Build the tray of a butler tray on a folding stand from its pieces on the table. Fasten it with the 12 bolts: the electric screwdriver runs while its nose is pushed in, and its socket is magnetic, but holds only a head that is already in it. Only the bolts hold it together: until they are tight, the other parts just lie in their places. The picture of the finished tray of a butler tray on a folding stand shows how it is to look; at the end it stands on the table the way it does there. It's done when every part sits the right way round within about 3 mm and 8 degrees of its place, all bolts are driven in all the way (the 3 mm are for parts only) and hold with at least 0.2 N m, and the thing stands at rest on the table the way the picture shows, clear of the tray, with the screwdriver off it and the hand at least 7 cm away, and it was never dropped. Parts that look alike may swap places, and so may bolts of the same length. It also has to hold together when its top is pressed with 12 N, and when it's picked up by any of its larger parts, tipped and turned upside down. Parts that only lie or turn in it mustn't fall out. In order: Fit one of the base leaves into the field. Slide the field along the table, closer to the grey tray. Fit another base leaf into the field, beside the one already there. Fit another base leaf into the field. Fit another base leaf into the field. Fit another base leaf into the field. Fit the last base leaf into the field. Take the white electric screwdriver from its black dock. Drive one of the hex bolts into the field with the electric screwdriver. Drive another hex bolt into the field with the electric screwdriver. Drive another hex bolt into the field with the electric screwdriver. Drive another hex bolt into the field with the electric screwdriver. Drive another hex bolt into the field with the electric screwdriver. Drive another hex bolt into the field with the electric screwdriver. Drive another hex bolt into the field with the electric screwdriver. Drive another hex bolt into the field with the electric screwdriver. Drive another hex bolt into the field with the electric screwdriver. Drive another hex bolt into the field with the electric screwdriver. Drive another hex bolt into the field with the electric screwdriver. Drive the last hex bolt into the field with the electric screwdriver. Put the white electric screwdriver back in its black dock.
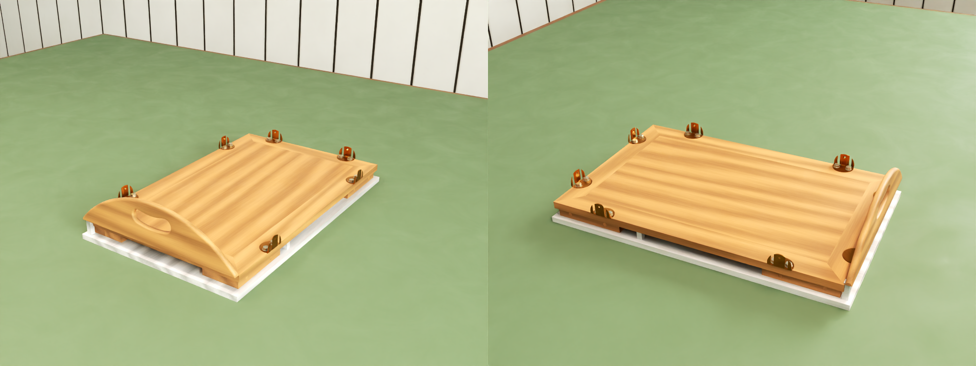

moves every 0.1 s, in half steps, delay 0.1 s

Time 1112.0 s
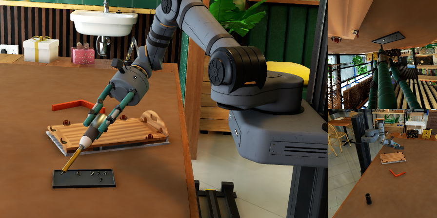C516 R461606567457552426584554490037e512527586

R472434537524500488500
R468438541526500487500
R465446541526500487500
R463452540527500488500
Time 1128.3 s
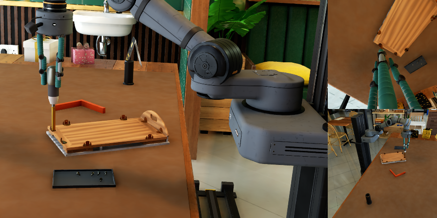C516 R425588610498600502598502518037e477522579

hold
R500510500
hold
hold
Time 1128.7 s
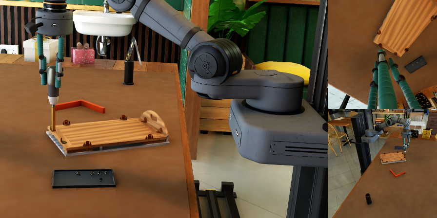C516 R425588610498600502598502518037e477522579

hold
hold
hold
hold
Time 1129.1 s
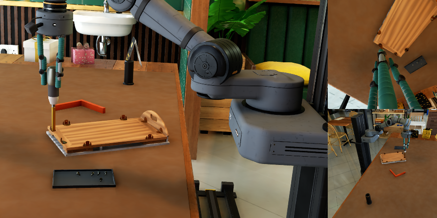C516 R425588610498600502598502518037e477522579

hold
hold
hold
hold
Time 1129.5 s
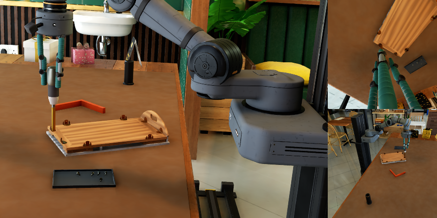C516 R425588610498600502598502518037e477522579

hold
hold
hold
hold
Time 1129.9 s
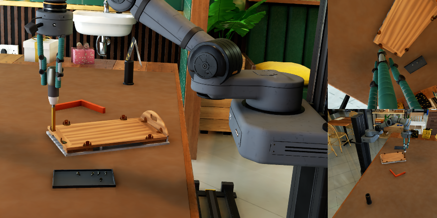C516 R425588610498600502598502518037e477522579

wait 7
R500502500
R499494499
R499492499500498500500
R500494500500496500500
R501494499500494500500
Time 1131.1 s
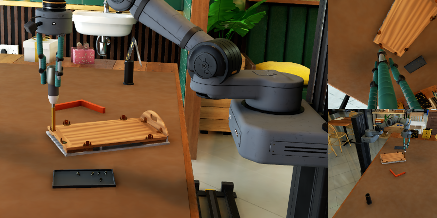C516 R425588610498600503598501518037e477521579

R500494500500492500500
R500494500500496500500
R501496501500504500500
R501496499
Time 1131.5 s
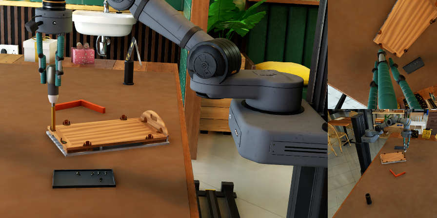C516 R425587610498600503597501523037e477521580

R500494497500500500500
R499494499500496500500
hold
hold
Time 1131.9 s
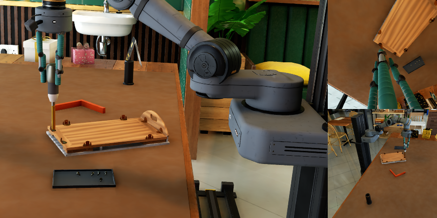C516 R425586610499600503598501522037e477521580

hold
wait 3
R500496500
R501490501
R501484504
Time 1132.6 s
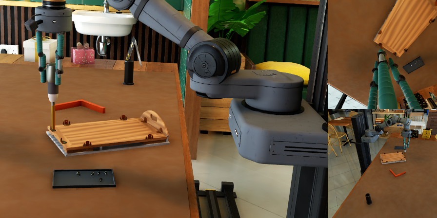C516 R425586610498600502597501522037e477521580

R503476506
R505472506
R507474504
R506480503
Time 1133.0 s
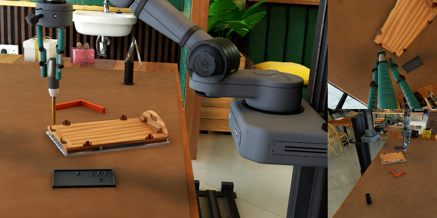C516 R425582611498600503598501522037e478519582

hold
hold
hold
hold
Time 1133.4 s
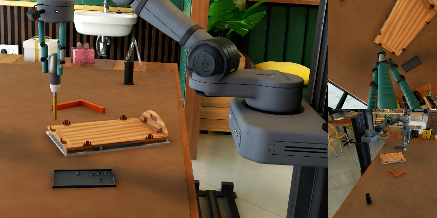C516 R426580611498600502597501522037e478518582

hold
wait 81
R502498496500504500500
R506496489500510500500
R512496475500518500500
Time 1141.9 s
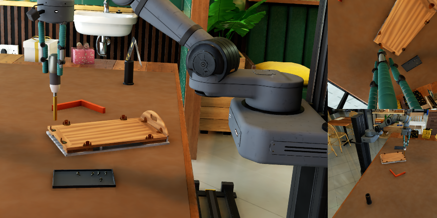C516 R426580611498600502598501520037e478518582

R518494458501530501500
R523494443500542500500
R530494430501552499500e523490431
R535496429501560499500
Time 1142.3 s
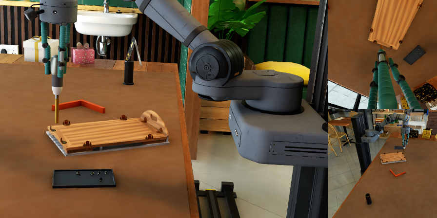C516 R430579601498600503600502494037e482514573

R536492425500564497500
R539490422500564497500
R538494421500564497500
R538498418499562499500
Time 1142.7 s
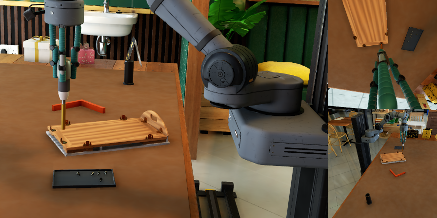C516 R438578585500600504586502449037e489512557

R537500413499562499500
R535500412501564499500
R534502413500564497500
R534504416499564499500
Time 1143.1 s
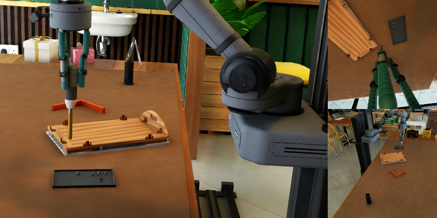C516 R445578566501600503553502415037e498509544

R536510419499564499500e538506450
R536516425500558500500
R533518433501552499500
R526518448500542497500
